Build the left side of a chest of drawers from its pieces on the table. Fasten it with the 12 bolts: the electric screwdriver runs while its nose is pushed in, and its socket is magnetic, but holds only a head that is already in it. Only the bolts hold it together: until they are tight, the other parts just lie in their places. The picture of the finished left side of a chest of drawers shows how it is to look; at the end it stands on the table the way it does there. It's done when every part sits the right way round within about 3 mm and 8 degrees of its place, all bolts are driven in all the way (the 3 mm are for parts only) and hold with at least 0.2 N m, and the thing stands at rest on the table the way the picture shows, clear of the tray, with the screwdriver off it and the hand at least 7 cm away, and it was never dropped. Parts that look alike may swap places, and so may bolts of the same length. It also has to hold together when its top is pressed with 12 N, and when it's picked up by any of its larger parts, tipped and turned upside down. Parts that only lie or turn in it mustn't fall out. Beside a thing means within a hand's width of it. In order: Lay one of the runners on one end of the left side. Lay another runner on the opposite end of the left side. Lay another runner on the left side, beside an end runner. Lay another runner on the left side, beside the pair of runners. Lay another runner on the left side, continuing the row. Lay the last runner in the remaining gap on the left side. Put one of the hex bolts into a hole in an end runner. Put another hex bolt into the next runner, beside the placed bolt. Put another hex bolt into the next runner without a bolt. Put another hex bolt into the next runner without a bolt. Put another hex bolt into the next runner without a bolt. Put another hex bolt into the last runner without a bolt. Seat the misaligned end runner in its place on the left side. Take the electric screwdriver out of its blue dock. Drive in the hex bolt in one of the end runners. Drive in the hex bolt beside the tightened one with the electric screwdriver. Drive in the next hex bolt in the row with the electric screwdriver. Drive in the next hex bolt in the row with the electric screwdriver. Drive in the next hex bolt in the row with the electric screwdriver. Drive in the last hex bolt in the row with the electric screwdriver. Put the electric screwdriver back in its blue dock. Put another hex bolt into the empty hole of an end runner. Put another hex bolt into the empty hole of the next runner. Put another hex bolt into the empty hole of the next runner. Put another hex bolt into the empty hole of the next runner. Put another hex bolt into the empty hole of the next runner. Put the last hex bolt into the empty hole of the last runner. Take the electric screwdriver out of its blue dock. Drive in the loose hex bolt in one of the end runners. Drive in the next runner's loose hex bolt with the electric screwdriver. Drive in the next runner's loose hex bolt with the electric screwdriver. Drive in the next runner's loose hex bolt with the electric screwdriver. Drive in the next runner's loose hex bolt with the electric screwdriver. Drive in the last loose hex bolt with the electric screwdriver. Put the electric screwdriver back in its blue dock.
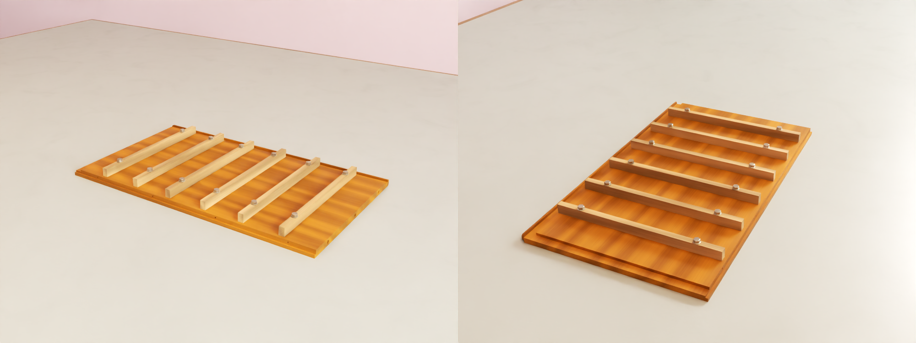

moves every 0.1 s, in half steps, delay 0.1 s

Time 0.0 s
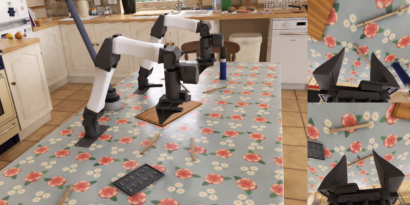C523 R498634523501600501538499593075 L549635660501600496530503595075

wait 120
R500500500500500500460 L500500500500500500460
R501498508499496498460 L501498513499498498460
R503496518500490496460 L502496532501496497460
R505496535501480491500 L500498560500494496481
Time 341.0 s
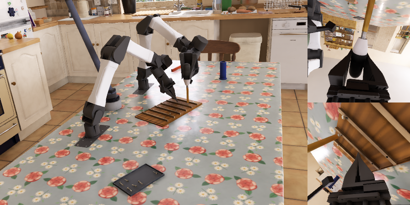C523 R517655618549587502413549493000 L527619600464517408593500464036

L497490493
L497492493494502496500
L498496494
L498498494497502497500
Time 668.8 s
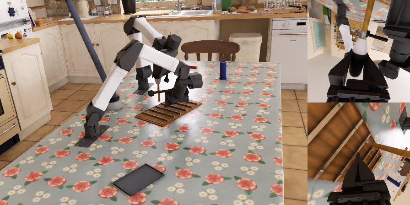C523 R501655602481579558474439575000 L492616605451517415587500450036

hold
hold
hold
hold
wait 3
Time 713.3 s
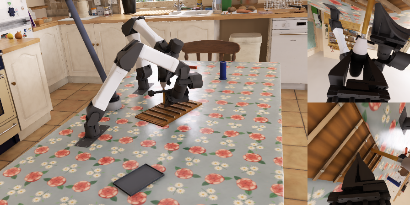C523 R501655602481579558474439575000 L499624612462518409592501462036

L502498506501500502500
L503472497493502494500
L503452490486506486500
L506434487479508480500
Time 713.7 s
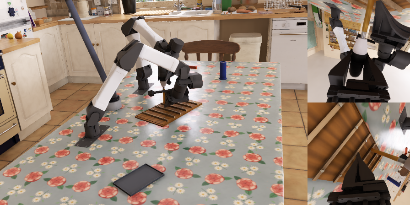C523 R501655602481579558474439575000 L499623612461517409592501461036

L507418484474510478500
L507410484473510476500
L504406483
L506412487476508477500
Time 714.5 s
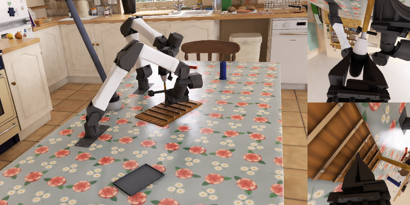C523 R501655602481579558474439575000 L499615612461516409592497460036

hold
hold
hold
hold
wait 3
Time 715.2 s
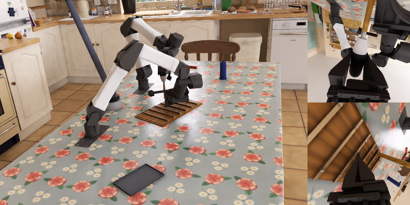C523 R501655602481579558474439575000 L499616612461516409592498460036

hold
hold
hold
hold
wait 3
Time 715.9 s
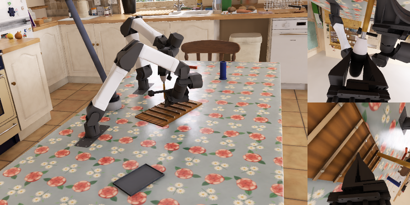C523 R501655602481579558474439575000 L499616612461516409592498460036

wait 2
R507592463 L505460496
R505582470476492494500 L512456502487502488500
R504568477481494497500 L518450512487500488500
R499548487487496499500 L528448528487494488500
R499522498494498500500 L534446536489492489500
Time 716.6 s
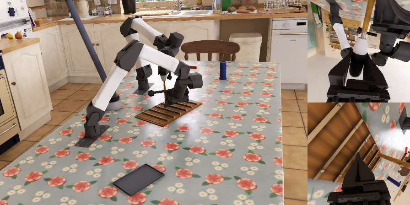C523 R501655602481579558474439575000 L501615614463517409593498462036

R502492506501498497500 L533446541490490491500
R506474509500500496500 L525454537491492493500
R510470509497500497500 L514474529491496495500
R528470517492504497500 L503486514491500495500
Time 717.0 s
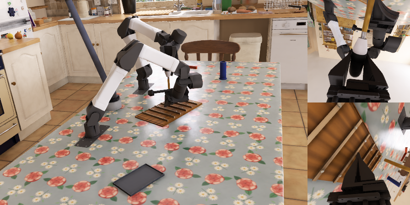C523 R500654602480579558476439575000 L506613621472518406596499472036

R555476530485510495500 L500492500493502494500
R573492542479516495500 L495496493
R576506552476520499500 L499494492
R567518549478520500500 L498492490
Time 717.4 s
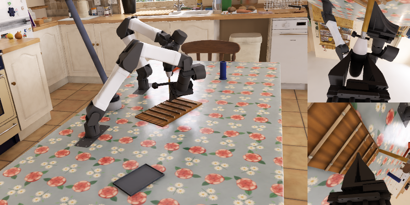C523 R511648608488584552479446582000 L507615623474518405597500474036

R550530540482518498500 L498488490
R535536523488512498500 L499488492
R520540503494506500500 L501488491
R512538491496502501500 L501488491493504494500
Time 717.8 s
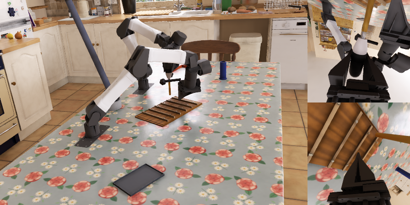C523 R520652614493589546488454588000 L507616622474518405596500474036

R506534493496500501500
R505532490494500502500
R502538484493500503500
R503548480488498503500
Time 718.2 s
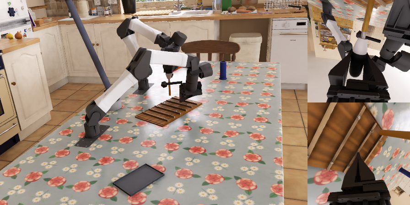C523 R521655614493589545488454588000 L507616622474518405596500474036

R502562473484498504500
R502576467480498504500
R499592460476496505500
R499604455472496505500
R498610451470496505500
R499614449468496506500
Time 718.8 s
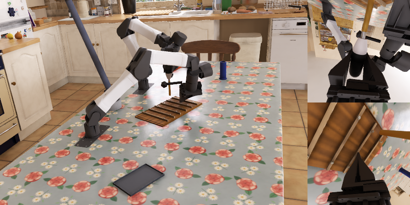C523 R521655614493589545488454588000 L507616622474518405596500474036

hold
R499614449
hold
hold
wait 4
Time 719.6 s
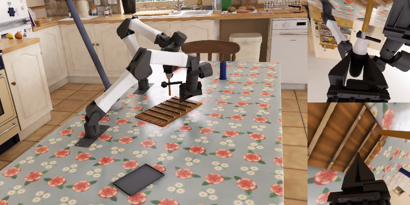C523 R521655614493589545488454588000 L507616622474518405596500473036

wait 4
L501486491
L500490489
L497492488
L497494488
L499494487
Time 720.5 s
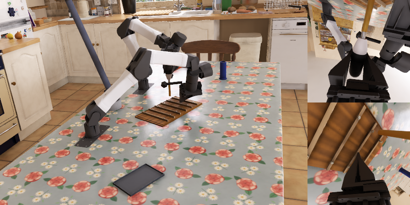C523 R521655614493589545488454588000 L506617621474518405596500473036

L499494487
L499492487
L499490487
L500490489
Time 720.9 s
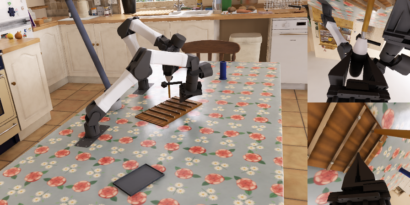C523 R521655614493589545488454588000 L506619620474518405596501473036

L501490491
L502492493493502494500
L502492493496502495500
L500496496
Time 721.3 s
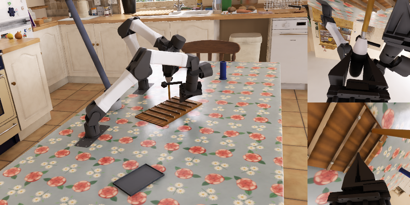C523 R521655614493589545488454588000 L506620620474517405596501474036

L503498497499500496500
L510496498
L513496499499498496500
hold
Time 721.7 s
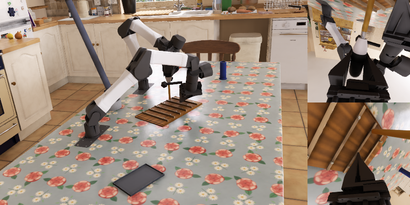C523 R521655614493589545488454588000 L506620620474517405596500473036

L509498501
hold
hold
hold
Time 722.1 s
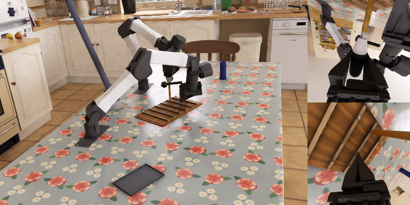C523 R521655614493589545488454588000 L507620620474517405596500474036

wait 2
L508496499499500498500
hold
L508494499
L510492503499500496500
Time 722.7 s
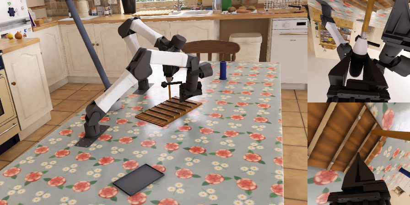C523 R521655614493589545488454588000 L507620620474518405596501473036

L507494506
L499500509499500498500
L496502506
L493502503
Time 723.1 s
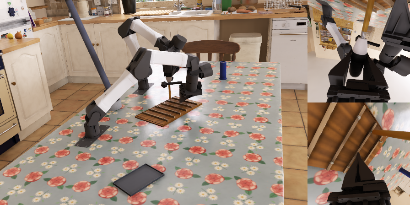C523 R521655614493589545488454588000 L507620621473518405596500473036

L491502499
L492502497
L497500493502498499500
L501494487
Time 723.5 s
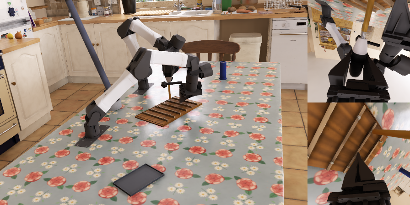C523 R521655614493589545488454588000 L506620620474518405597500474036

L509492486499500498500
L515490488497500497500
L512488493496502495500
L508488499
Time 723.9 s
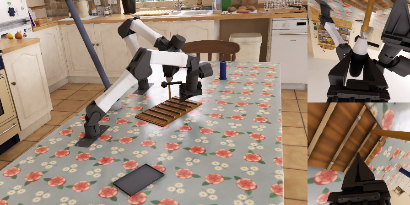C523 R521655614493589545488454588000 L507621619475518405597501475036

L503492503
L498498507497502497500
L497502508497502499500
L497504508
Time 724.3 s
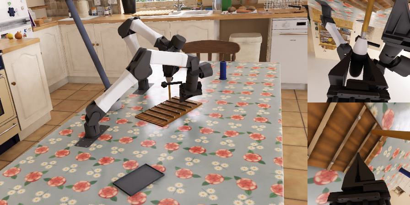C523 R521655614493589545488454588000 L506620620474518405596500473036

L498504505500500500500
hold
hold
hold
hold
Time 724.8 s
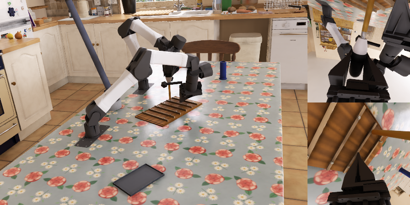C523 R521655614493589545488454588000 L506620620473517405596500473036

L498504505
hold
hold
hold
hold
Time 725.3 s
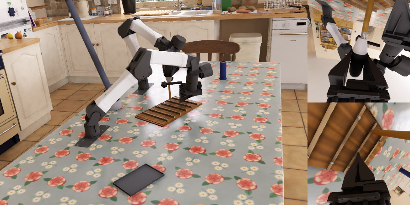C523 R521655614493589545488454588000 L506620620473517405596500473036

L505512507505496502500
L508522510510492505500
L506542515518488512500
L500564522524484518500
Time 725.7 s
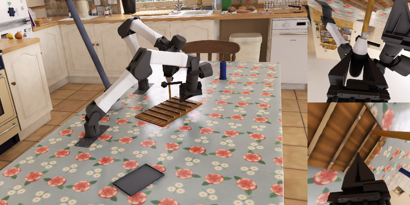C523 R521655614493589545488454588000 L507621620474518405596500473036

L497578525528482521500
L495594530534480525500
L494598533536480527500
L494600535537480528500
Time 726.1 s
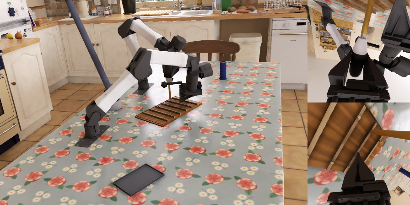C523 R521655614493589545488454588000 L506622620474518405596500473036

L495600536538478530500
hold
hold
hold
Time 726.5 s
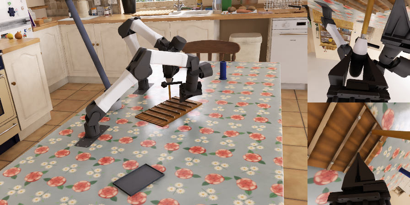C523 R521655614493589545488454588000 L506622620474518405596500473036

L495598536
hold
hold
hold
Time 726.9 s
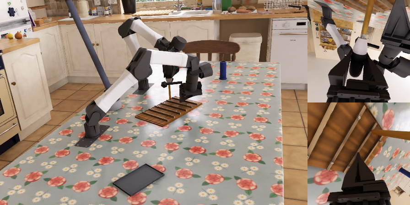C523 R521655614493589545488454588000 L506622620474518405596500473036

L493598537
hold
hold
L493598537
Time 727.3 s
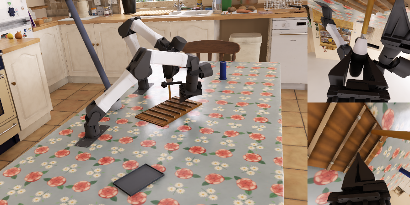C523 R521655614493589545488454588000 L506622620474518405596500473036

L495598536
hold
L494598535
hold
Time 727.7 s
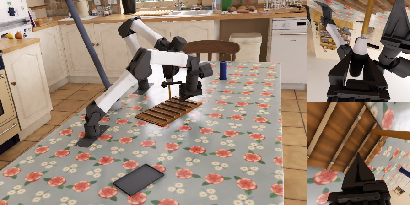C523 R521655614493589545488454588000 L507622620474518405596500473036

hold
hold
L492598535
hold
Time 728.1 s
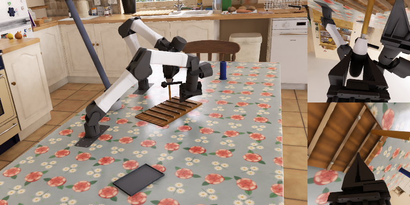C523 R521655614493589545488454588000 L507623620474518405596500473036

L492598535
hold
hold
hold
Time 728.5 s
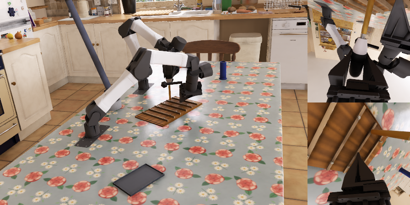C523 R521655614493589545488454588000 L507623620474518405596500473036

hold
L492598535
hold
hold
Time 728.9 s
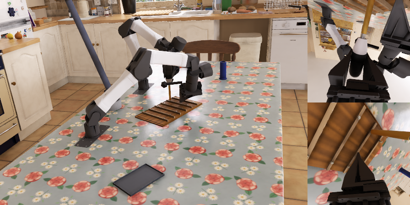C523 R521655614493589545488454588000 L507623620474518405596500473036

hold
hold
hold
L492598535
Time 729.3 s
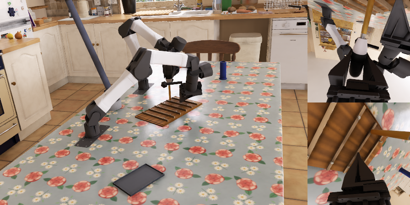C523 R521655614493589545488454588000 L507623620474518405596500473036

hold
hold
L492598535
hold
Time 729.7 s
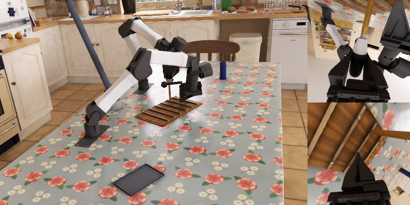C523 R521655614493589545488454588000 L507623620474518405596500473036

hold
hold
hold
L492598533
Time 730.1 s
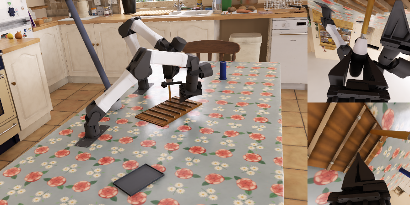C523 R521655614493589545488454588000 L507623620474518405596500473036

hold
hold
hold
L490598534
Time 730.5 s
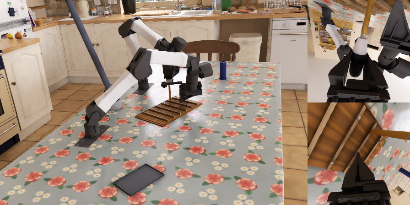C523 R521655614493589545488454588000 L507623620474518405596500474036

hold
hold
hold
hold
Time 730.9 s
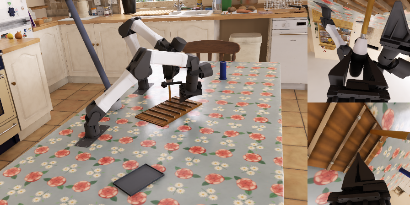C523 R521655614493589545488454588000 L507624620474518405597500474036

hold
hold
L490598534
hold
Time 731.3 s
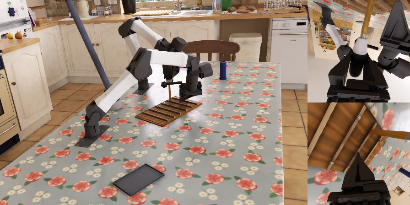C523 R521655614493589545488454588000 L507624620474518405597500474036

hold
hold
L490598534
hold
hold
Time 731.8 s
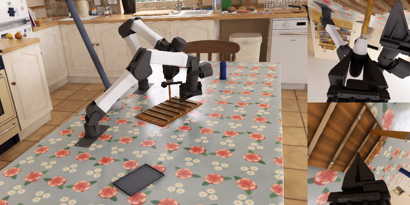C523 R521655614493589545488454588000 L507624620474518405597501474036

hold
hold
L490600534
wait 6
L490602534
hold
hold
hold
hold
hold
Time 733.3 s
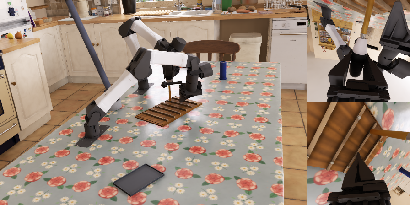C523 R521655614493589545488454588000 L507624620474518405597501474036

hold
hold
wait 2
L492588529533484524500
L499564520524488518500
